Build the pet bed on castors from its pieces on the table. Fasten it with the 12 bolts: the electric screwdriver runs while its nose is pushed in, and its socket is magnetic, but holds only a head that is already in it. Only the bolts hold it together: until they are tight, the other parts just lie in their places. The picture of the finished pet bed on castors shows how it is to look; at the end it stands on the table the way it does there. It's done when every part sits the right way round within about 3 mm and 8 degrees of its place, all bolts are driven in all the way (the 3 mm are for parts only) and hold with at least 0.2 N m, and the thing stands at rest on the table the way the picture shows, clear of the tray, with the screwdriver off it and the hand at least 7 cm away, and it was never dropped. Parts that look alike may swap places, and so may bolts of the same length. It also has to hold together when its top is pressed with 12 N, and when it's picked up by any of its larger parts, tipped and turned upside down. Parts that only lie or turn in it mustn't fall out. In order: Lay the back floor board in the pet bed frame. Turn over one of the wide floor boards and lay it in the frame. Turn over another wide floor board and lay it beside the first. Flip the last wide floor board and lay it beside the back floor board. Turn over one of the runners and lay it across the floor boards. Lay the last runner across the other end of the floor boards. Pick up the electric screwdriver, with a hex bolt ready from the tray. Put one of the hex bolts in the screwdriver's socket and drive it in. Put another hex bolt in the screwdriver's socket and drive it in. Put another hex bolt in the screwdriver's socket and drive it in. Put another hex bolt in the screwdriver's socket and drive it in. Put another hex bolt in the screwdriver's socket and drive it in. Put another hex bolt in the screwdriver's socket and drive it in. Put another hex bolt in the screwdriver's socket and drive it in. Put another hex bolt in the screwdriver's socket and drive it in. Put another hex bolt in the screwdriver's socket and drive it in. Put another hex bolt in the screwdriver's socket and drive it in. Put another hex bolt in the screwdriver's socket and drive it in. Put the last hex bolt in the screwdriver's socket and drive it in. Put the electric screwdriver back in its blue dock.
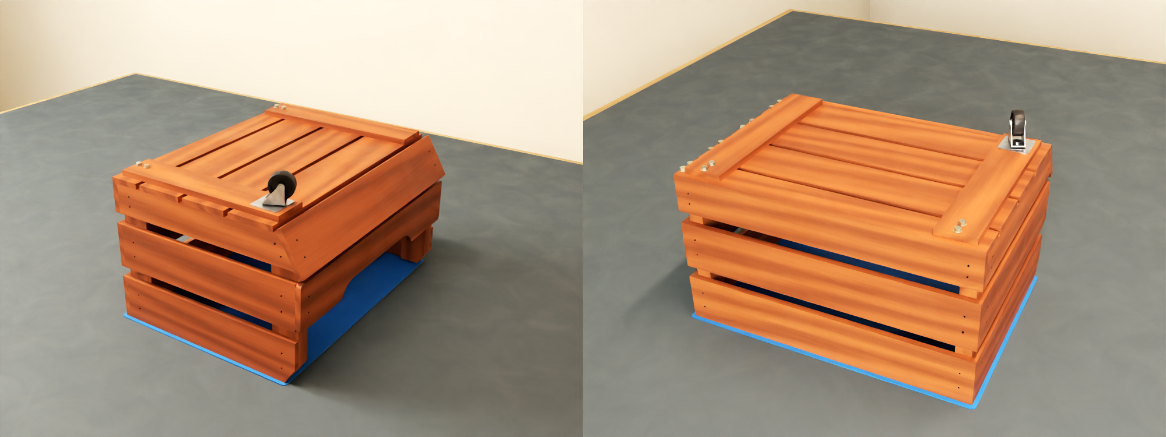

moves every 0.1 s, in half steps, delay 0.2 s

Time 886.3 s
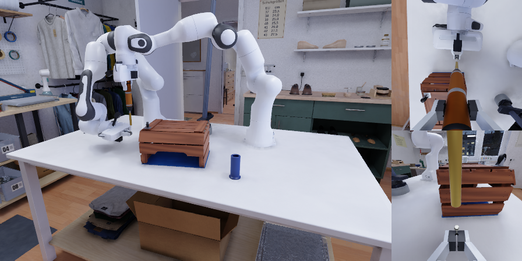C517 R411593545597512478478500403002e379476598 L411537545498600500517500599031e532475557

L502502498
hold
L500498498
hold
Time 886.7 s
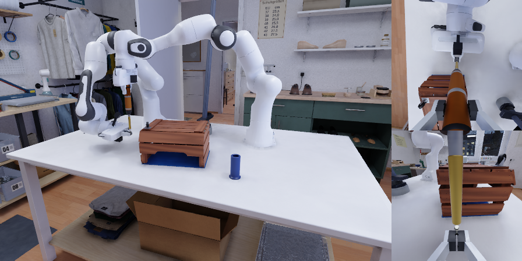C517 R411593545597512478478500403002e379476598 L411539545497600500517501599031e532475557

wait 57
L502502500
L502506502
L502508502
R500498500 L500508500
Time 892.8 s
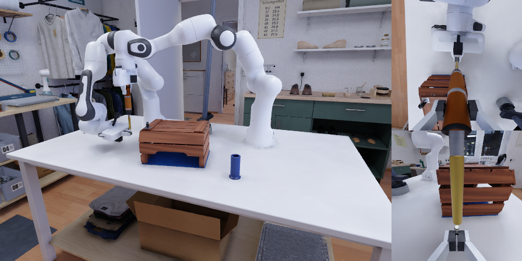C517 R411593545597512478478500403002e379476598 L411540545497600500517501599031e532475557

L500508500
L500508500
L500510500
R500500500500500498500 L500512500
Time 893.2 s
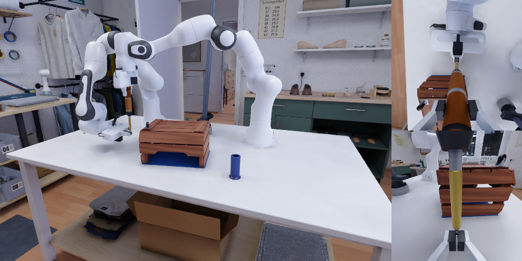C517 R411592545597512478478500403002e379475598 L411542545497600500517501599031e532475557

R502498498498500494500 L502516500
R502496498497500490500 L504516498
R502496500497500488500 L504514498
R502498500497500490500
